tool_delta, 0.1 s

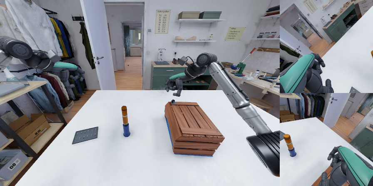R 168 260 442, -22 96 -18, -38 8 92, 24, tips 16 20 107, 16 74 108, 6 44 74, -10 40 66, -22 39 60. L -307 192 422, 5 98 17, -25 18 -95, 25, tips 16 -19 107, 16 -75 108, 7 -44 74, -10 -40 66, -21 -39 60. Base. Head 0 23. Camera 1330, 0 49 87, 100 0 0

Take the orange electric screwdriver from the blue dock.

R534466487507497477499t500500500i500500500m500500500r500500500l500500500 L500500500500500500499t500500500i500500500m500500499r500500500l500500500
